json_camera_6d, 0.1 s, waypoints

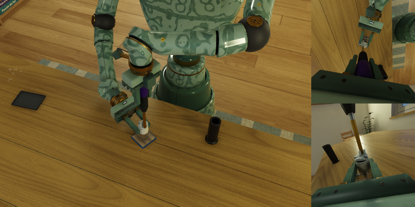R -48 84 1142, 62 67 -40, -78 49 -40, 35. L -40 -21 994, 0 65 76, 74 -52 44, 35. Base. Camera 989, -1 -65 -76
{"right": {"position": [-0.048, 0.084, 1.142], "rotation": [0.076, -0.556, -0.827, -0.779, 0.485, -0.398], "gripper": 0.035}, "left": {"position": [-0.040, -0.021, 0.994], "rotation": [-0.676, -0.561, 0.477, 0.737, -0.517, 0.436], "gripper": 0.035}, "base": [0.000, 0.000, 0.000]}

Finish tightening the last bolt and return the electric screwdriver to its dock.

{"right": {"position": [-0.049, 0.084, 1.141], "rotation": [0.072, -0.553, -0.830, -0.782, 0.485, -0.391], "gripper": 0.033}, "left": {"position": [-0.040, -0.021, 0.993], "rotation": [-0.675, -0.563, 0.478, 0.738, -0.518, 0.433], "gripper": 0.025}, "base": [0.000, 0.000, 0.000]}
